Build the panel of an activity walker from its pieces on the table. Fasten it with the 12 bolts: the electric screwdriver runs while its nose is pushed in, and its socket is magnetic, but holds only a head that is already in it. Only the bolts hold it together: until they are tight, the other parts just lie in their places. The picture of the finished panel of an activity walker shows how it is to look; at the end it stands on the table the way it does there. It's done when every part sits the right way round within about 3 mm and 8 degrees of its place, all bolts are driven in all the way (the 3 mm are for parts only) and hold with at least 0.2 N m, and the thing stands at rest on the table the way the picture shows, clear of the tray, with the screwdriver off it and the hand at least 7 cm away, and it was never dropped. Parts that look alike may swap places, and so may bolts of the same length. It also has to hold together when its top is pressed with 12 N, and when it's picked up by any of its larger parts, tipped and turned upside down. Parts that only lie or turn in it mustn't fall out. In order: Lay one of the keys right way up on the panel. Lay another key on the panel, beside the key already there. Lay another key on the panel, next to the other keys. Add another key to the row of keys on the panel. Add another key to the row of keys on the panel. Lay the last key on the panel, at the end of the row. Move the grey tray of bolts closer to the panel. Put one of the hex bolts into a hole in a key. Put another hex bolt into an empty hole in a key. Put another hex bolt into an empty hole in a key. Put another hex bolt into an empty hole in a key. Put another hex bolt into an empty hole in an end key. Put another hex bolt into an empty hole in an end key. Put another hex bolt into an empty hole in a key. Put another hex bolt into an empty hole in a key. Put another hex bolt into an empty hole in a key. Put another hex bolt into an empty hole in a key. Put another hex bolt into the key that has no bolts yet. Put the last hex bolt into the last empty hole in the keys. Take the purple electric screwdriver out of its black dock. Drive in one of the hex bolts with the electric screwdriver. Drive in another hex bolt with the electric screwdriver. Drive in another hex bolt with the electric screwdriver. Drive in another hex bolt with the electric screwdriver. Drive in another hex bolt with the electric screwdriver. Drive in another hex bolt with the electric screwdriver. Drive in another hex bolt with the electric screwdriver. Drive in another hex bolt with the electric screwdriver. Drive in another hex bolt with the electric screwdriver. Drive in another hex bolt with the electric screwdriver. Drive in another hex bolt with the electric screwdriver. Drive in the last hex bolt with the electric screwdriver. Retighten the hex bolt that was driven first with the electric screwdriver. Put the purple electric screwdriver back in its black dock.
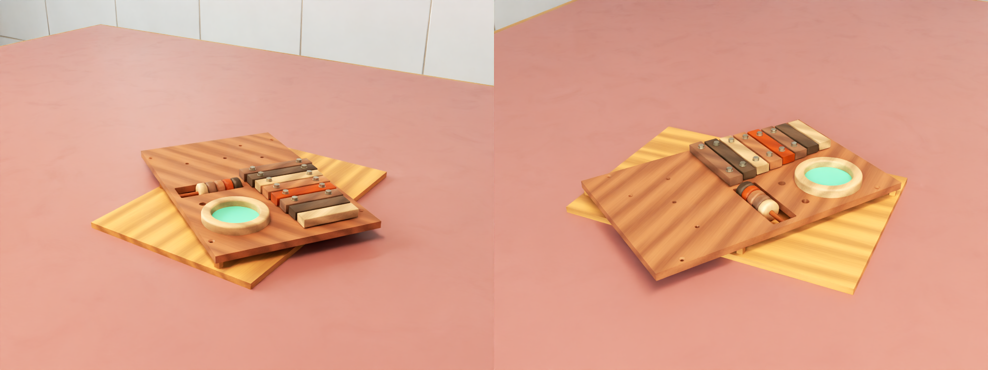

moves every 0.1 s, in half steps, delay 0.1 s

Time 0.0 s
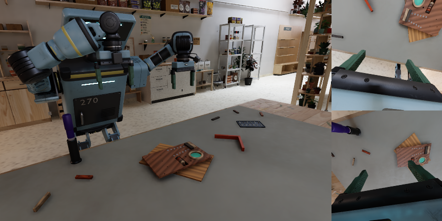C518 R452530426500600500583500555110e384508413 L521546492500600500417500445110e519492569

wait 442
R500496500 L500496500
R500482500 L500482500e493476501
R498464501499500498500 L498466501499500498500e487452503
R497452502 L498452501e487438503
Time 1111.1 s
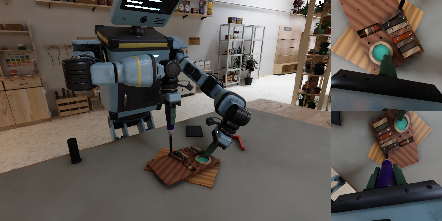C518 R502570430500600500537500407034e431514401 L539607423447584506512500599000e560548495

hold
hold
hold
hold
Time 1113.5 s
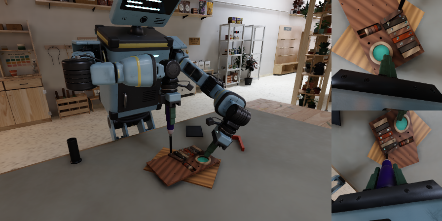C518 R502570430500600500537500407034e431514401 L539607423447584506512500599000e560548495

hold
hold
hold
hold
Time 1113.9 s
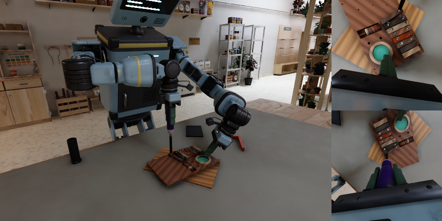C518 R502570430500600500537500407034e431514401 L539607423447584506512500599000e560548495

hold
hold
hold
hold
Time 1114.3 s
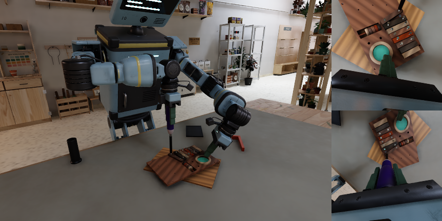C518 R502570430500600500537500407034e431514401 L539607423447584506512500599000e560548495

hold
hold
hold
hold
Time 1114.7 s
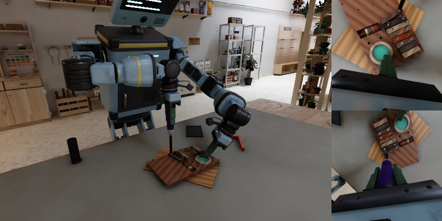C518 R502570430500600500537500407034e431514401 L539607423447584506512500599000e560548495

hold
hold
hold
R502500496501500502500
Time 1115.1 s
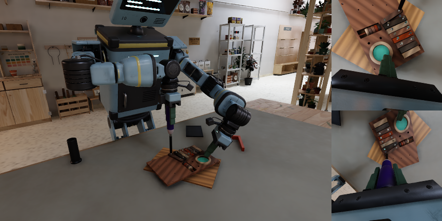C518 R502570430500600500537500407034e431514401 L539607423447584506512500599000e560548495

R503500495504500502500
R507498492505500503500
R507498492505500503500
R507498492505500506500
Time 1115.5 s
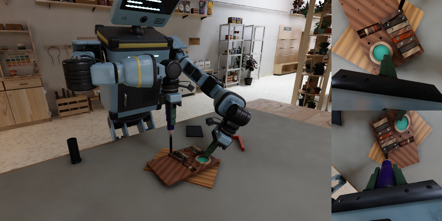C518 R503570430499600502537503407034e431514401 L539607423447585506512500599000e560548495

R507500492505500506500
R508500491507500505500
R508500491507500505500
R507500492505500503500
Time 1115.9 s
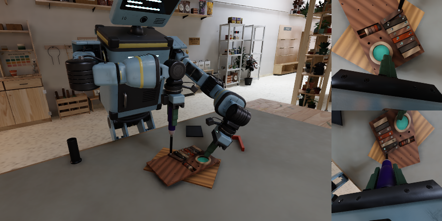C518 R504570428494600507536509407034e434515402 L539607423447584506512500599000e560548495

R507500492504500505500
R507500492505500506500
R509500493507500505500
R508500494507500505500
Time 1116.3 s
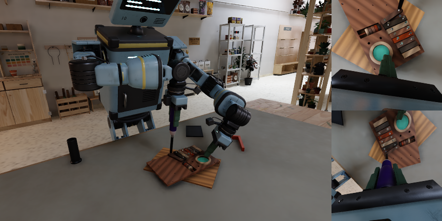C518 R506571426491599511536513408034e436515403 L539607423447584506512500599000e560548495

R507502492505500506500
R507502492505500506500
R507502492507500505500
R507500492505500503500
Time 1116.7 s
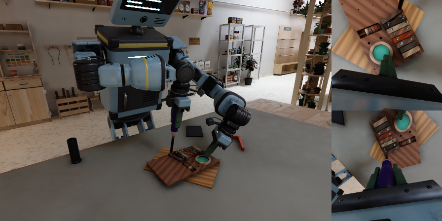C518 R507571425487598514536518408034e438515404 L539607423447584506512500599000e560548495

R507502492507500505500
R507502492507500505500
R507502492505500506500
R507500492505500506500
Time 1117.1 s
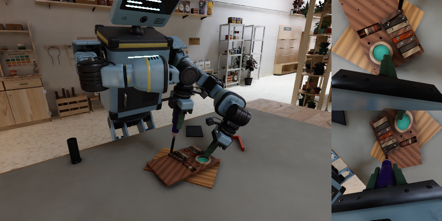C518 R509571424483597519535524409034e442516405 L539607423447584506512500599000e560548495

R508502494505500503500
R505502496504500502500
R503500498501500502500
hold
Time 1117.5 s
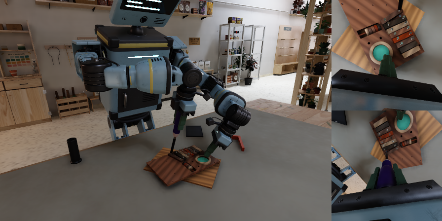C518 R510572423481596522534527410034e443517406 L539607423447584506512500599000e560548495

hold
R499500498
hold
hold
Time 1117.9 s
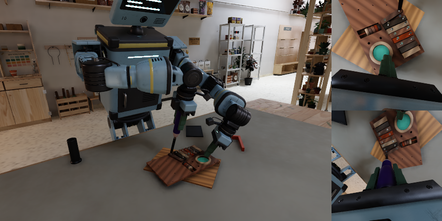C518 R509572423481596521534527410034e443517406 L539607423447584506512500599000e560548495

hold
hold
R502500499501500502500
hold
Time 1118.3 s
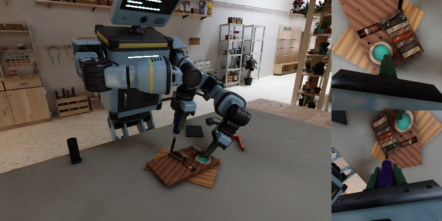C518 R509572423481596521534527410034e443517406 L539607423447584506512500599000e560548495

hold
hold
hold
hold
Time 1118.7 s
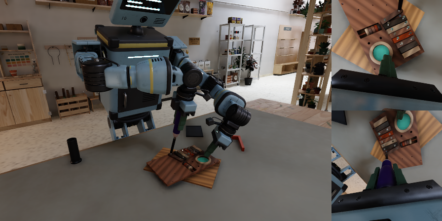C518 R510572423481596521534527410034e443517406 L539607423447584506512500599000e560548495

hold
hold
hold
hold
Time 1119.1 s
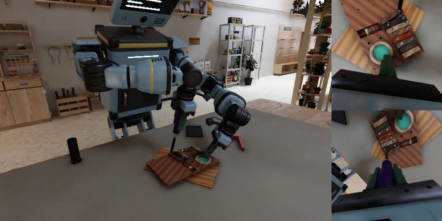C518 R510572423481596521534527410034e443517406 L539607423447584506512500599000e560548495

hold
hold
hold
hold
